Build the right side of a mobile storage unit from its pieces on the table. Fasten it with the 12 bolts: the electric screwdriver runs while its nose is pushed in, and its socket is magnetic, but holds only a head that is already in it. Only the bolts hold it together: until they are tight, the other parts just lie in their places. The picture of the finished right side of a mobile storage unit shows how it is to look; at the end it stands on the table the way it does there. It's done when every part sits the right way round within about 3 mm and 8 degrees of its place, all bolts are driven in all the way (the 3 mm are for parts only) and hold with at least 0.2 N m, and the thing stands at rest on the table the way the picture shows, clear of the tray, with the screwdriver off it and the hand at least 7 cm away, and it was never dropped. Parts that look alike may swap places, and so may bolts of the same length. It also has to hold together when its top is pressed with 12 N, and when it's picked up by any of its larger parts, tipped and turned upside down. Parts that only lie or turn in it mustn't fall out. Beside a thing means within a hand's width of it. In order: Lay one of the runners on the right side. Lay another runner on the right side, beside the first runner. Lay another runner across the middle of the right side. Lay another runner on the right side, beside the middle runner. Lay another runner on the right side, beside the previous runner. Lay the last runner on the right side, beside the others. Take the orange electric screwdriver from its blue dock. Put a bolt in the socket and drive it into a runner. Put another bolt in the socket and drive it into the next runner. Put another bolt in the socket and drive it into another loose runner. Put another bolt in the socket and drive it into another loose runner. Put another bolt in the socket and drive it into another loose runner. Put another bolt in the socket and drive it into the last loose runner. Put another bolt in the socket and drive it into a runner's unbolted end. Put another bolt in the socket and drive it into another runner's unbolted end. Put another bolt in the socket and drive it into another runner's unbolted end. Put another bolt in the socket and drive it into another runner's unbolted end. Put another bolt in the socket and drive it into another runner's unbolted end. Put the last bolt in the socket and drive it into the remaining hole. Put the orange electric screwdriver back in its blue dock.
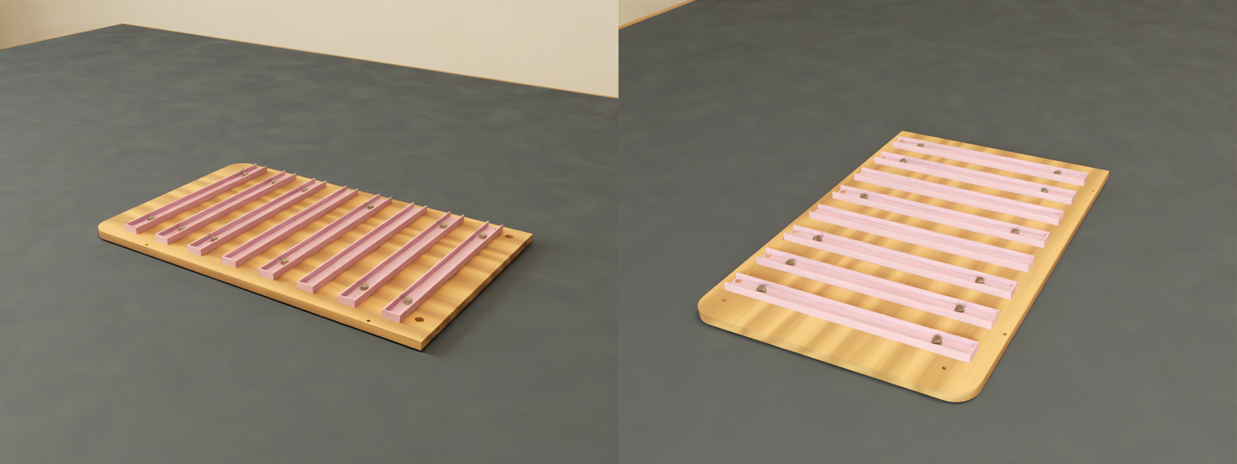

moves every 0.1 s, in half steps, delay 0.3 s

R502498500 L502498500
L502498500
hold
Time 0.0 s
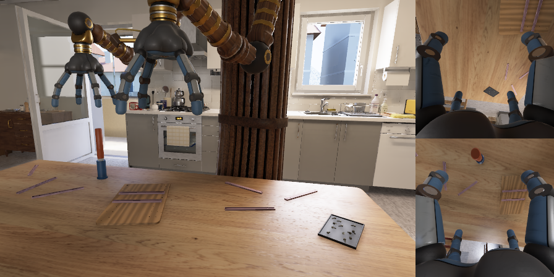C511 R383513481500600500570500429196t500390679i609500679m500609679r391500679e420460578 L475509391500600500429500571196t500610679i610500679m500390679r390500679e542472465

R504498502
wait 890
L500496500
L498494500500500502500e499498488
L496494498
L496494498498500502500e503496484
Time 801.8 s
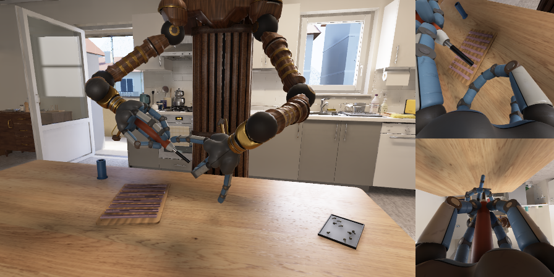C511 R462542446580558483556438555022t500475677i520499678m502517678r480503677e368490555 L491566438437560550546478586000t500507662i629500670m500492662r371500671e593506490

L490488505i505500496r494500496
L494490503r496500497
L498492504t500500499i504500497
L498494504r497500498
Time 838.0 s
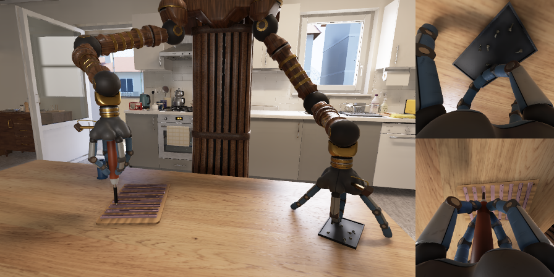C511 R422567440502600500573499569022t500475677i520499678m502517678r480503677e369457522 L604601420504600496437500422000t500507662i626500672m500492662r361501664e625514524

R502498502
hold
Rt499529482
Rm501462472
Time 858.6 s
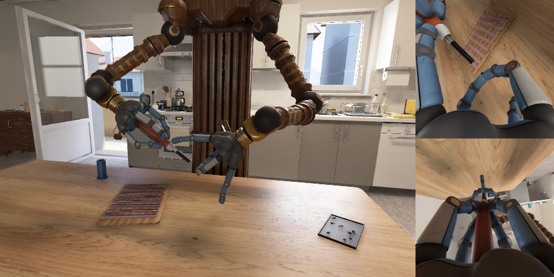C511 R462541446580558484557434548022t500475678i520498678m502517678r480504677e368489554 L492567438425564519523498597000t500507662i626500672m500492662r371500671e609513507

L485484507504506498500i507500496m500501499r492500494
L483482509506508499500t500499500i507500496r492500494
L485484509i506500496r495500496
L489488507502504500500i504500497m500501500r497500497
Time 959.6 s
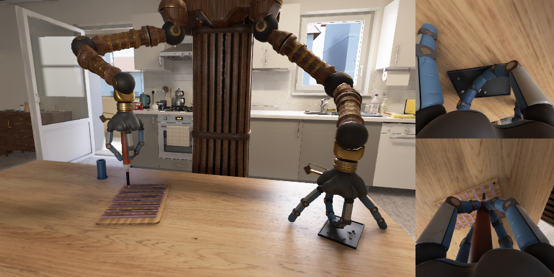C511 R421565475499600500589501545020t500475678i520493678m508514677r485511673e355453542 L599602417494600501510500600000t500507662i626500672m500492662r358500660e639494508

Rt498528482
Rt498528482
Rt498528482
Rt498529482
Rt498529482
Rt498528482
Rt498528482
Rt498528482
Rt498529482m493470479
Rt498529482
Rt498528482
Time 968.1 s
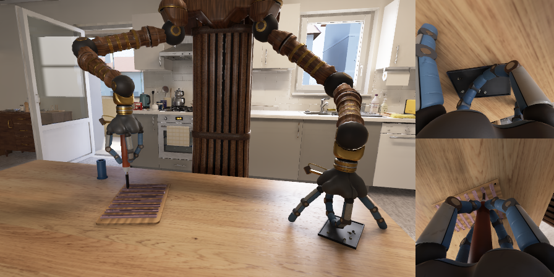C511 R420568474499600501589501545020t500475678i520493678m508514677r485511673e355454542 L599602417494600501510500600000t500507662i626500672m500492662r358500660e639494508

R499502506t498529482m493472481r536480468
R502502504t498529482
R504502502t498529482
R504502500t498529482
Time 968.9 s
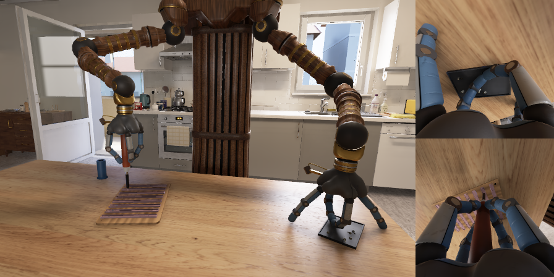C511 R421568474499600500589501545020t500475678i520493678m508514677r485511673e355455542 L599602417494600501510500600000t500507662i626500672m500492662r358500660e639494508

R498502504t498529482
R500504504t498529482
Rt498529482
R500504504t498529482
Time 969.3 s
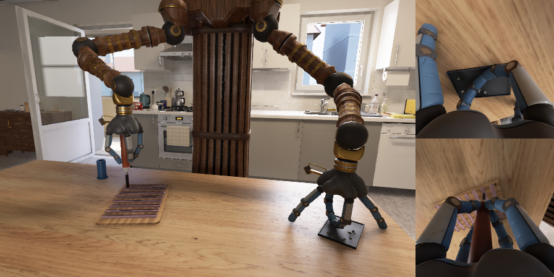C511 R420568474499600501589500545020t500475678i520493678m508514677r485511673e355455542 L599602417494600501510500600000t500507662i626500672m500492662r358500660e639494508

Rt498529482
R500504504t498529481
Rt498529481
Rt498529481
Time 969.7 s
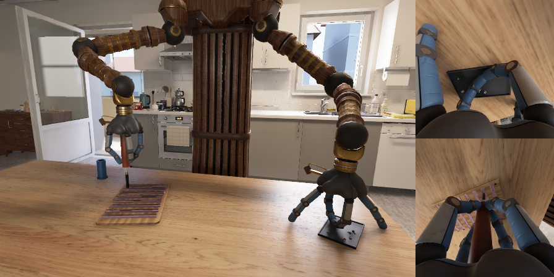C511 R420568474499600500589501545020t500475678i520493678m508514677r485510673e355455543 L599602417494600501510500600000t500507662i626500672m500492662r358500660e639494508

Rt498529481
Rt498529481
Rt498529482
R500502502t498529481
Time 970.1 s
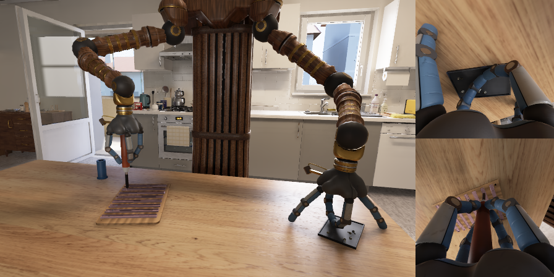C511 R421568474499600500589501545020t500475678i520493678m508514677r485511673e355455542 L599602417494600501510500600000t500507662i626500672m500492662r358500660e639494508

R500494504t498529481
R502488502t498529481
R506486503t498529481
R508482505t498529481
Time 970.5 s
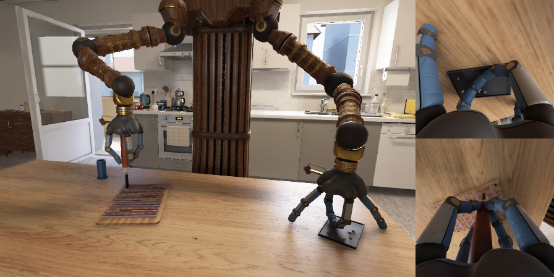C511 R420567474499600500589501545020t500474678i520493678m508514677r485510673e355454543 L599602417494600501510500600000t500507662i626500672m500492662r358500660e639494508

Rt498529481
R502494504t498529481
Rt498529481
Rt498529481
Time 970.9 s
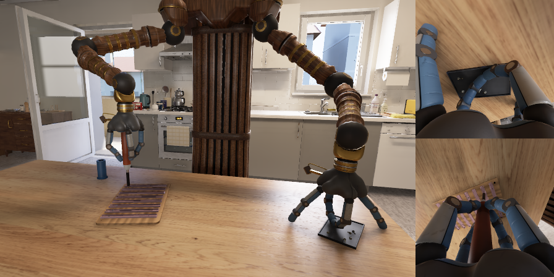C511 R422565475499600500589501545020t500474678i520493678m508514677r485510673e355453542 L599602417494600501510500600000t500507662i626500672m500492662r358500660e639494508

Rt498529481
Rt498529481
Rt498529481
Rt498529481
Rt498529482
Rt498529482m492473482
Rt498529482
Rt498529481
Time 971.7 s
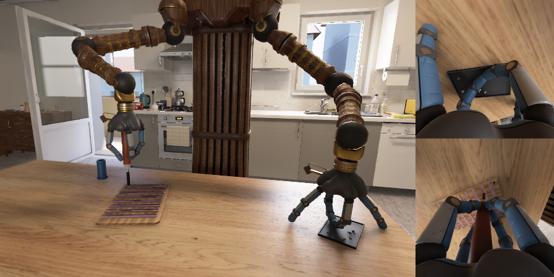C511 R422565475499600500589501545020t500474678i520493678m507514677r485510673e355453543 L599602417494600501510500600000t500507662i626500672m500492662r358500660e639494508

Rt498529481i462506473
Rt498529481
Rt498529482
Rt498529482
Rt498529482
Rt498529482
Rt498529482
Rt498529482
Rt498529482
Rt498529482
Rt498529482m493473482
Rt498529481
Rt498529481
Rt498529481
Rt498529482
Rt498529482
Rt498529481
Rt498529481
Rt498529481
Rt498529481
Rt498529481
Rt498529481
Rt498529481
Rt498529481
Rt498529481
Rt498529481
Rt498529481
Rt498529481r536480468
Rt498529481
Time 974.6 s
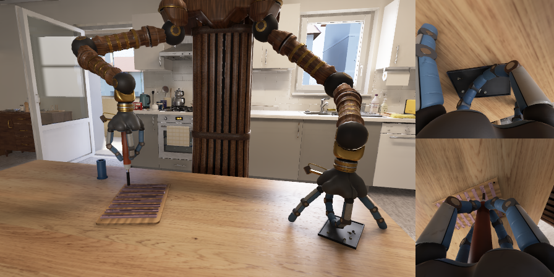C511 R422565475499600500589501545020t500474678i520493678m508514677r485510673e355453543 L599602417494600501510500600000t500507662i626500672m500492662r358500660e639494508

Rt498529481
Rt498529481
Rt498529481
Rt498529481
Rt498529481
Rt498529481
Rt498529481
Rt498529481
Rt498529481
Rt498529482i463506474
Rt498529482
Rt498529482
Rt498529482
Rt498529482
Rt498529482
Rt498529482
Rt498529482m493474483
Rt498529481
Rt498529481
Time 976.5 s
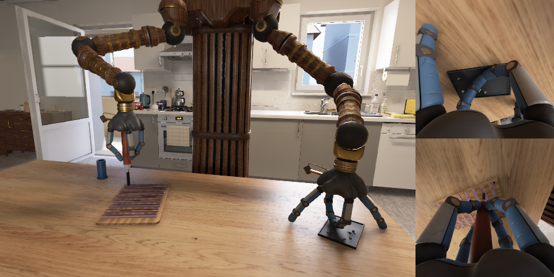C511 R422565475499600500589501545020t500474678i520493678m508514677r485510673e355453543 L599602417494600501510500600000t500507662i626500672m500492662r358500660e639494508

Rt498529482
Rt498529482
Rt498529482
Rt498529481
Rt498529481
Rt498529481
Rt498529482
Rt498529482
Rt498529481
Rt498529481
Rt498529481
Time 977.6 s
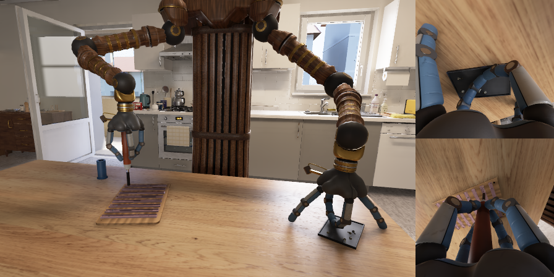C511 R422565475499600500589501545020t500474678i520493678m508514677r485510673e355453543 L599602417494600501510500600000t500507662i626500672m500492662r358500660e639494508

Rt498529481
Rt498529481
Rt498529481
Rt498529481
Rt498529481
Rt498529481
Rt498529481
Rt498529481
Rt498529481
Rt498529481
Rt498529481
Rt498529481
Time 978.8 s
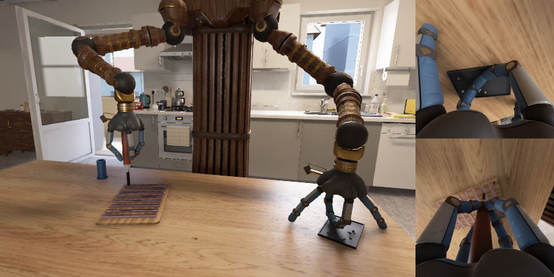C511 R422565475499600500589501545020t500474678i520493678m508514677r485510673e355453543 L599602417494600501510500600000t500507662i626500672m500492662r358500660e639494508

Rt498529481
Rt498529481
Rt498529481
Rt498529481
Rt498529481
Rt498529481
Rt498529481
Rt498529481
Rt498529481
Rt498529481
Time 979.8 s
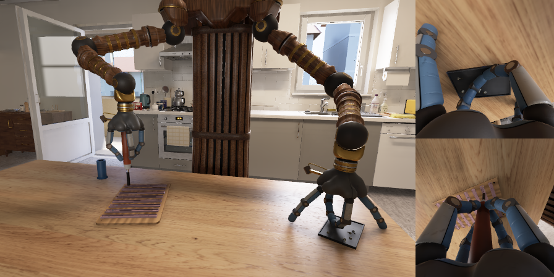C511 R422565475499600500589501545020t500474678i520493678m508514677r485510673e355453543 L599602417494600501510500600000t500507662i626500672m500492662r358500660e639494508

Rt498529481i463505474
Rt498529481
Rt498529481
Rt498529481
Rt498530481
Rt498530481
Rt498529481
Rt498529481
Rt498529481
Rt498530481
Rt498530481
Rt498530481
Rt498529481
R500498502t498529481
R498502502t498530481e503498492
R496506502t498530481 Le499496494
R496508502t498530481
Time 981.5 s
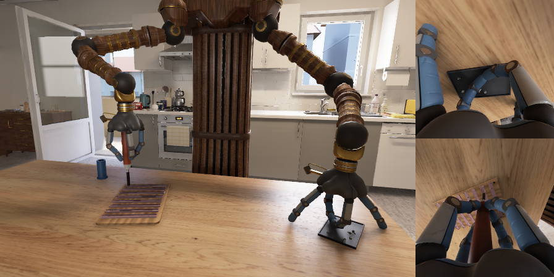C511 R422565475499600500589501545020t500474678i520493678m508514677r485510673e355454543 L599602417494600501510500600000t500507662i626500672m500492662r358500660e639494508

R496506502t498530481 L498500502
R498504502t498530481
Rt498530481
R500500502t498530481
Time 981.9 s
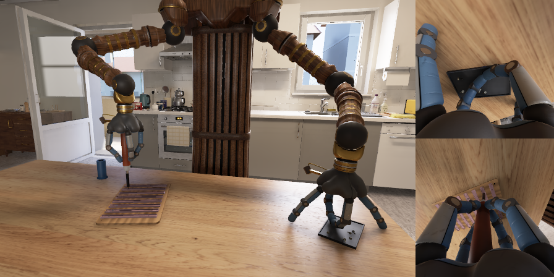C511 R421567475499600500589501545020t500474678i520493678m508514677r485510673e355454542 L599602417494600501510500600000t500507662i626500672m500492662r358500660e639493507

Rt498530481
R498498502t498530481
R498498502t498530481
Rt498530481
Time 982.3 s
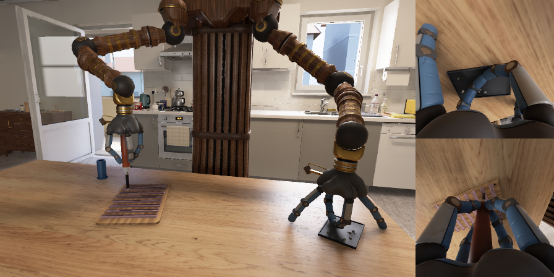C511 R421568475499600500589501545020t500474678i520493678m508514677r485510673e355454542 L599602417494600501510500600000t500507662i626500672m500492662r358500660e639493507

R500498500t498530481
Rt498530481
R502498502t498530481
R504496504t498530481
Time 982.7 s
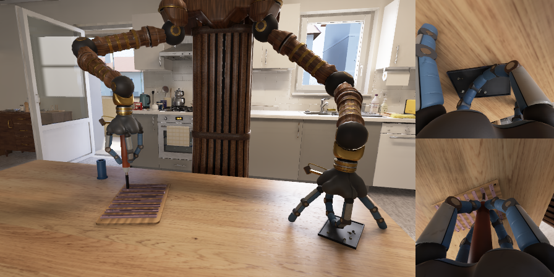C511 R420568474499600500589500545020t500474678i520493678m508514677r485510673e355454543 L599602417494600501510500600000t500507662i626500672m500492662r358500660e639493507

Rt498530481
R499496506t498530481
R497498506t498530481
R496498504t498530481
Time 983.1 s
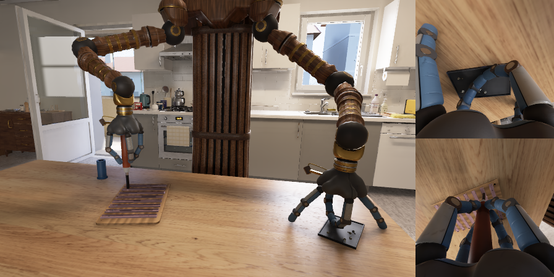C511 R421568475499600500589501545020t500474678i520493678m508514677r485510673e355454542 L599602417494600501510500600000t500507662i626500672m500492662r358500660e639493507

R496498502t498530481
R498498500t498530481
R500498498t498530481
R502498498t498530481
